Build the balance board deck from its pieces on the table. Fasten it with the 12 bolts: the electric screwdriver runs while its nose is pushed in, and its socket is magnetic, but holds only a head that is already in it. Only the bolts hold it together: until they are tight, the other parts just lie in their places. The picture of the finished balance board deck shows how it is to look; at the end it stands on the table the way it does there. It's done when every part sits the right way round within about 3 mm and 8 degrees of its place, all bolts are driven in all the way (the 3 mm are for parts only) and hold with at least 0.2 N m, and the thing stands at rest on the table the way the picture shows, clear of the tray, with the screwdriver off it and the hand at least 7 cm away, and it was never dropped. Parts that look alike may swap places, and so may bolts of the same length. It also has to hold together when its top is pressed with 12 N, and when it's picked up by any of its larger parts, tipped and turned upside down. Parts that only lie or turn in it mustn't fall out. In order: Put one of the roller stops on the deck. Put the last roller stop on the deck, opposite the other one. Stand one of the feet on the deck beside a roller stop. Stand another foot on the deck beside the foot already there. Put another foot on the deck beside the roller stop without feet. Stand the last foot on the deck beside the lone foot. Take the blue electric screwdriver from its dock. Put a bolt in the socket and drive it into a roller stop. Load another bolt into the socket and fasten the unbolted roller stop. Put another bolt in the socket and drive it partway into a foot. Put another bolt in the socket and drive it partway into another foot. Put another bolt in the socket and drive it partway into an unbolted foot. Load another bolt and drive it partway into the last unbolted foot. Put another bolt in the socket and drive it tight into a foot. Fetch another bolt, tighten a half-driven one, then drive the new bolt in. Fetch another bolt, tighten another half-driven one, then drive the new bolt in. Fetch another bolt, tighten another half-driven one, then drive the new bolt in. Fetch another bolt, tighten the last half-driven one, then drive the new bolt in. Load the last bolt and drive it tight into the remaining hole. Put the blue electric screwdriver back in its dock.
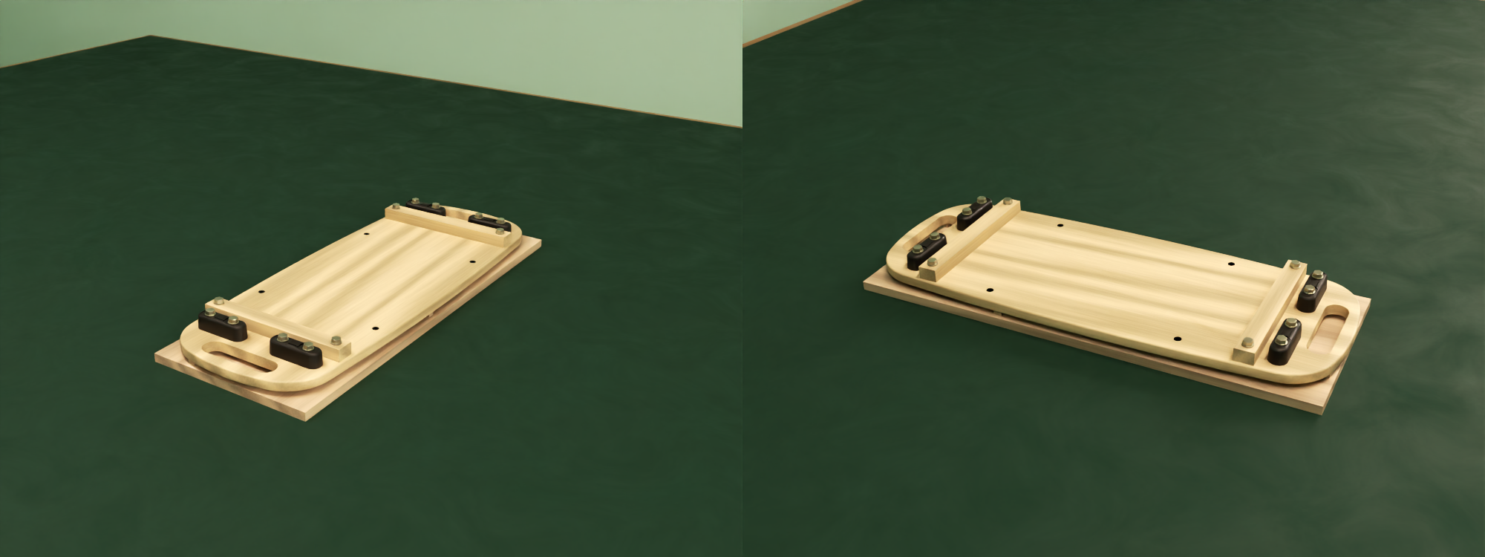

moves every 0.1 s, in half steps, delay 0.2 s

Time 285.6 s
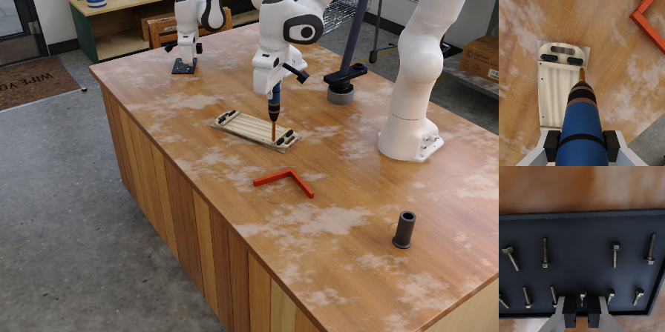C537 R433726735502600499506501600009e480577740 L516678574500600498455498411037e616562569

hold
hold
hold
hold
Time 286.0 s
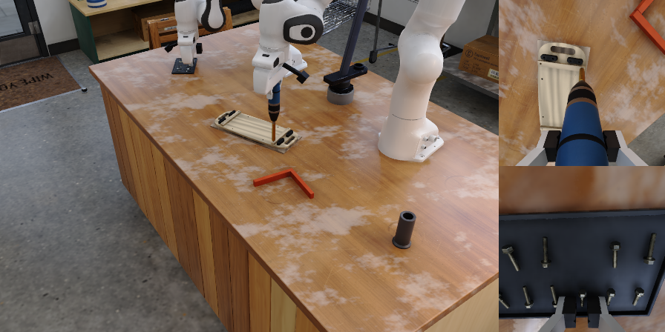C537 R433726735502600499506501600009e480577740 L516678574500600498455498411037e616562569

R500500500500500500490 L500498500
L500500500
L500502500
L500504500
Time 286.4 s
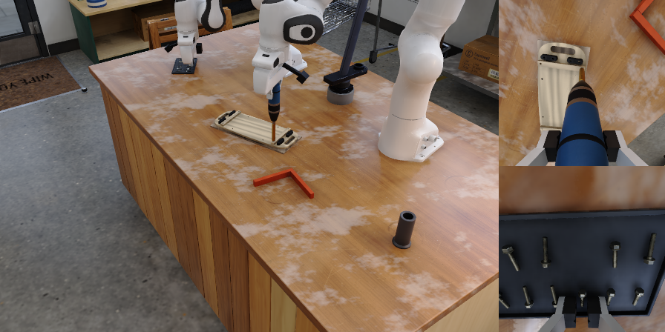C537 R433726735502600499506501600009e480577740 L516678574500600498455498411037e616562569

L500506500
L500508500
hold
hold
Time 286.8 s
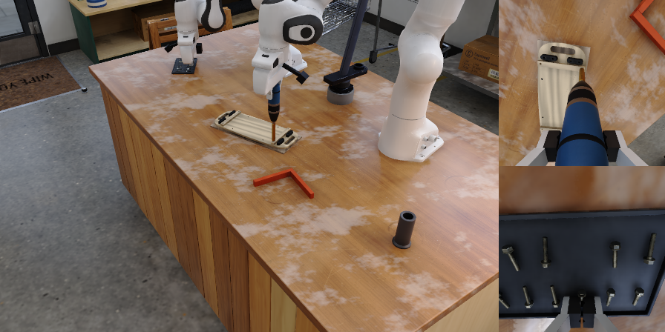C537 R433726735502600499506501600002e480577740 L516678574500600498455498411037e616562569

L503506500
hold
hold
hold
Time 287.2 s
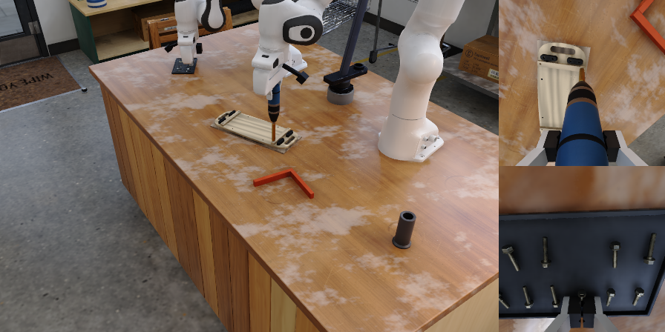C537 R433726735502600499506501600002e480577740 L516679574500600498455498411037e616562569

L500506500
hold
hold
L503506500
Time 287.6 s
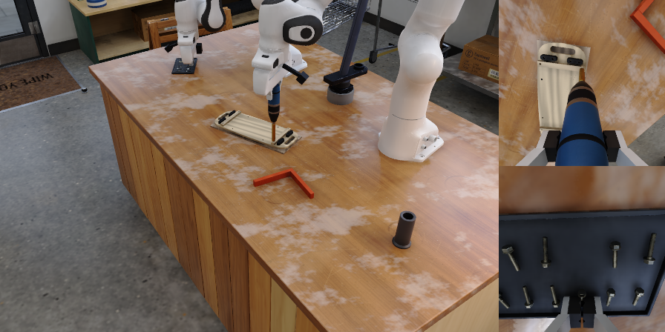C537 R433726735502600499506501600002e480577740 L516679574500600498455498411037e615562569

hold
hold
hold
L502506499
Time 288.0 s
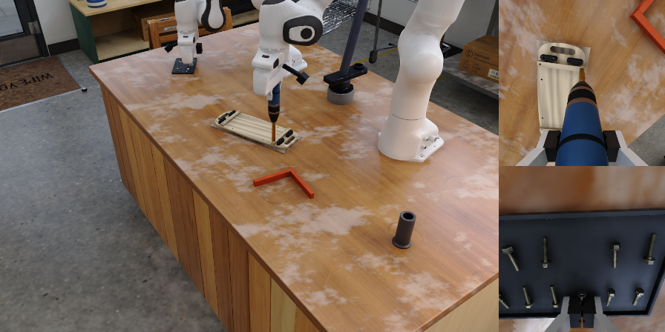C537 R433726735502600499506501600002e480577740 L516679574500600497455498411037e615562569

hold
hold
hold
hold
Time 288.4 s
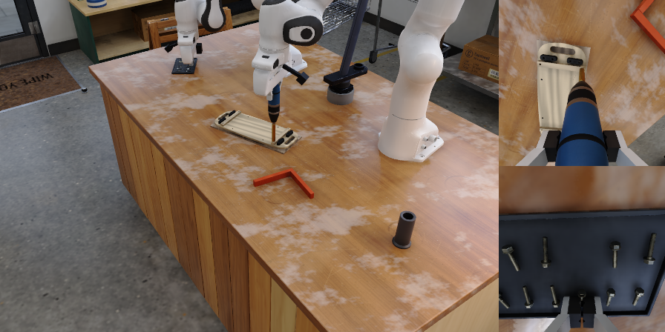C537 R433726735502600499506501600002e480577740 L516679574500600498455498411037e615562569

hold
hold
L501506502
hold
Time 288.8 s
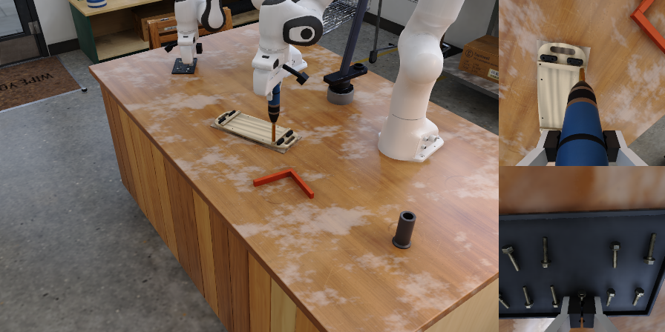C537 R433726735502600499506501600002e480577740 L516679574500600498455498411037e615562569

hold
L502506499
L503508500
L503508500
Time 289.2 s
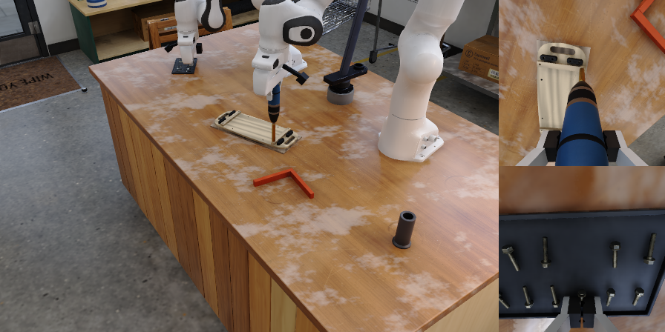C537 R433726735502600499506501600002e480577740 L516679574500600497455498411037e615562569

hold
L502508499
hold
L500508500
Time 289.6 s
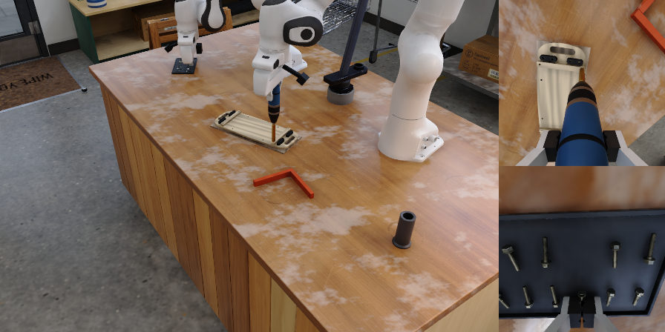C537 R433726735502600499506501600002e480577740 L516679574500600497455498411037e615562569

hold
hold
hold
hold
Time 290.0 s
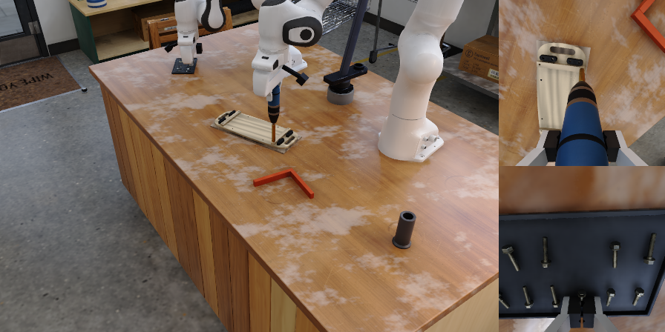C537 R433726735502600499506501600002e480577740 L516680574500600497455498411037e615563569

hold
hold
hold
hold
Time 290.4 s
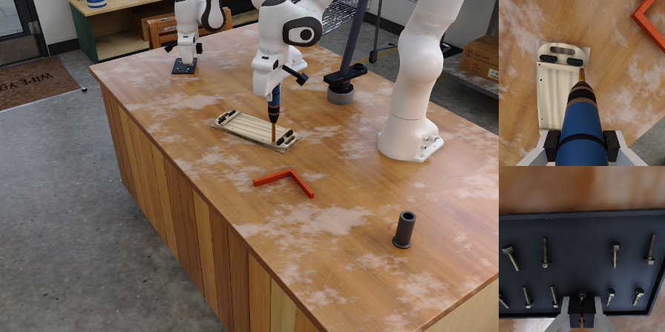C537 R433726735502600499506501600002e480577740 L516680574500600497455498411037e615563569

hold
hold
hold
hold
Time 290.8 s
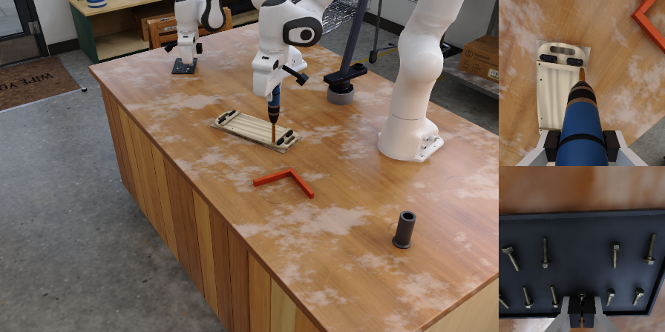C537 R433726735502600499506501600002e480577740 L516680574500600498455498411037e615563569

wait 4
L502504499
L502502499
L498498501499500498500
L492496506495500493500
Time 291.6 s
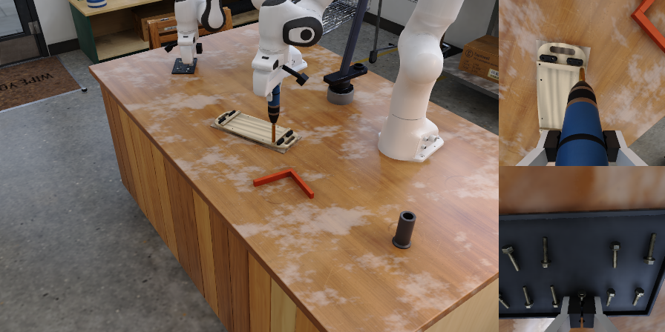C537 R433726735502600499506501600002e480577740 L516680574500600498455498411037e615563569

L484498512492500489500
L476500517488500484500
L471502521484500482500
L466504522484502482500
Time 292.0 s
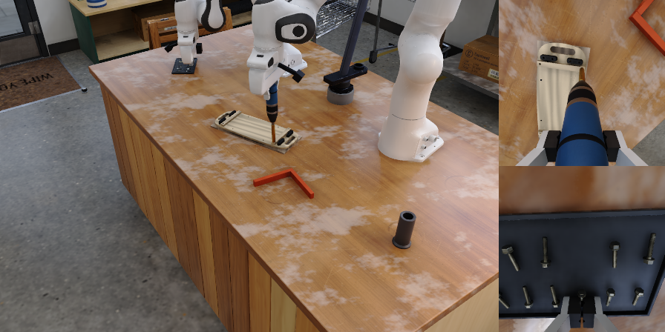C537 R433726735502600499506501600002e480577740 L514679576507600493455497411037e611563570

L466506522487502482500
L470506524488500479500
L470508524488500479500
L470510524487500482500
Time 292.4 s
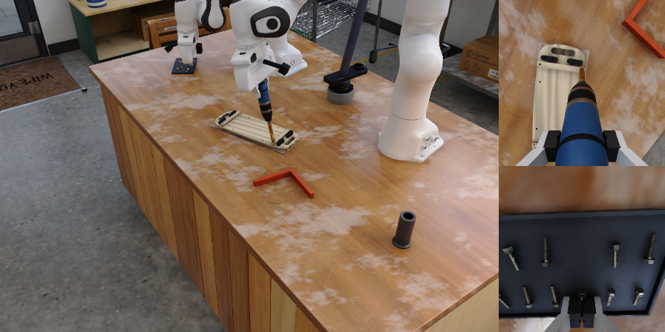C537 R433726735502600499506501600002e480577740 L507681580522596482454494411037e598566574

L471512521486500480500
L472512520486500480500
L477510516487500482500
L483502514491500487500
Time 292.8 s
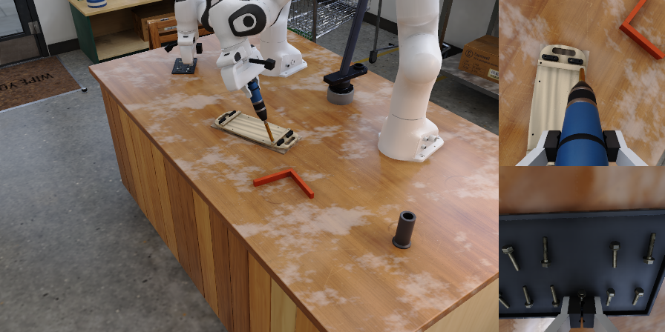C537 R433726735502600499506501600002e480577740 L501683584536589473453492412037e584571578

L487498509493500490500
L491498504
hold
L500498500499500498500
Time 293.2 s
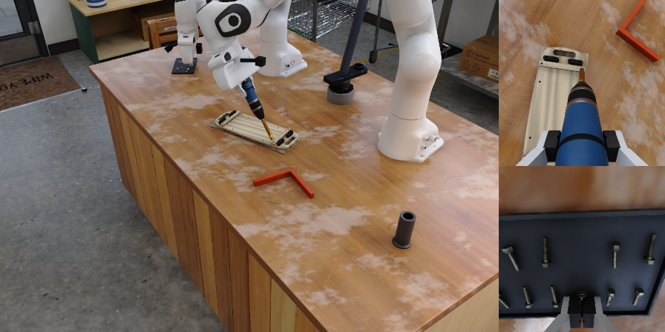C537 R433726735502600499506501600002e480577740 L497684587544584467453491412037e576577581

hold
hold
hold
hold
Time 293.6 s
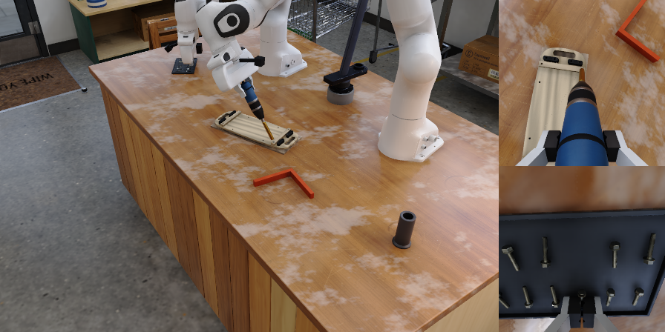C537 R433726735502600499506501600002e480577740 L497684587545583467453491412037e575578582

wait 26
R500496500 L498494501
R502490499 L498488501
R502482499500502500500 L495478503500498500500
R499472498500506500500 L488466511502492503500
R496468491500514500500 L475456523505482507500
R493468483501526502500 L459450536506474513500
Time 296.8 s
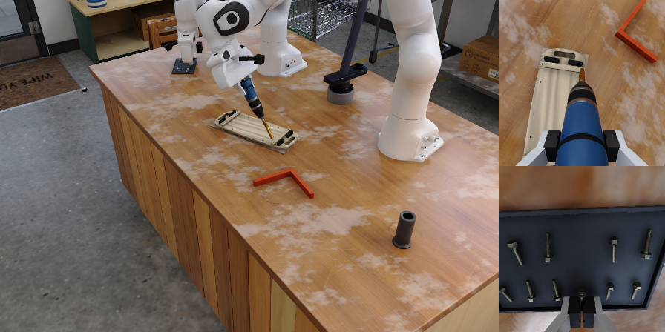C537 R434724735502600499507501600002e482575739 L497682587545583467453491412037e575577582

R493476473501542502500 L445448547507464517500
R489484464501556504500 L431446554508456521500
R487492458501564504500 L422448553507452524500
R486494456502568503500 L415448550507452527500
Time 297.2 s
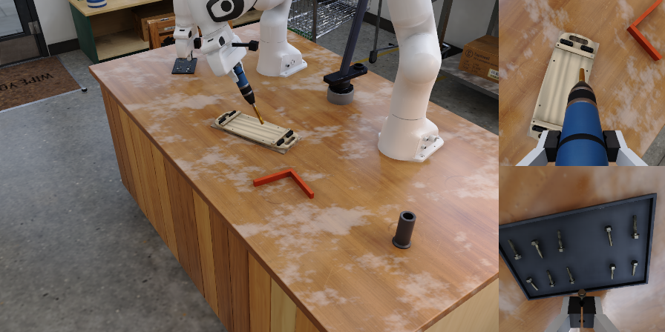C537 R433717731501600499527500596002e488571735 L488672594542588479472491404037e575577581

R488496455502570503500 L414448544504452529500
R488496455502572503500 L415448539501452529500
R488496455504572502500 L410450529500452527500
R486496453504572502500 L406450520497454527500
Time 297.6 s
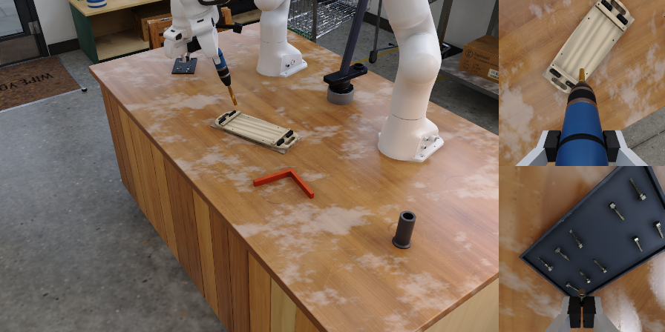C537 R430716722498600501571501570002e487571728 L471661605528596496510493401037e571580582

R486494453507572503500 L413458513495460523500
R489494454506570501500 L427472510495468521500
R491494453507570500500 L447492505496476515500
R491496450509572499500 L470506502497486510500
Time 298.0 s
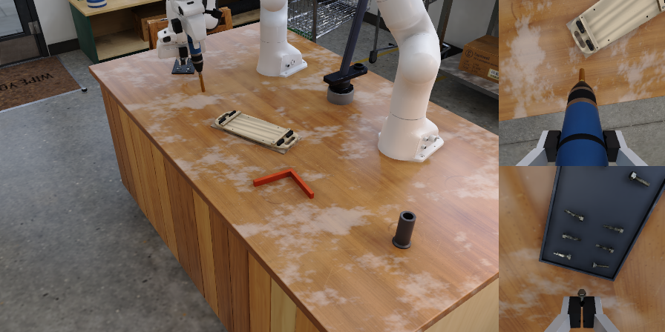C537 R428715712498600505598501522002e487571721 L452651610510600500544496410037e565586585

R492494447510572497500 L486512500
R493494446512570496500 L496512501
R494492443513570494500 L500508500500500500500
R494492440511570492500
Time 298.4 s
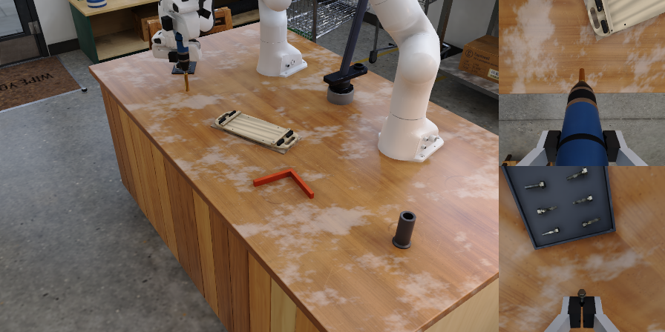C537 R426714700504599511595500468002e486571714 L444651610502600498554497416037e562590587

R496492439510570490500
R496494439509572489500
R498492438510570486500
R501492436507568483500e476516487
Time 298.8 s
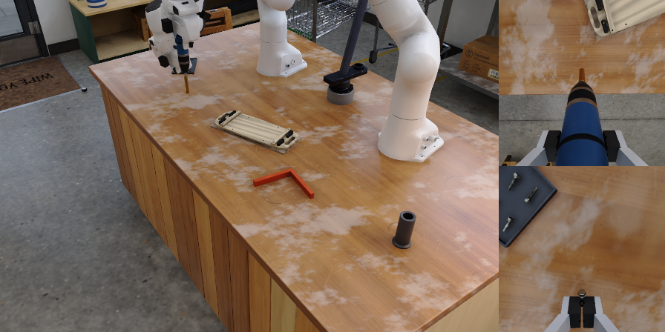C537 R425712688517597515564501423002e484573708 L444653610502600498554497416037e562590587

R505490428505566477500
R509490423502566469500
R513490415499564464500 Le503500508
R517488410494562460500
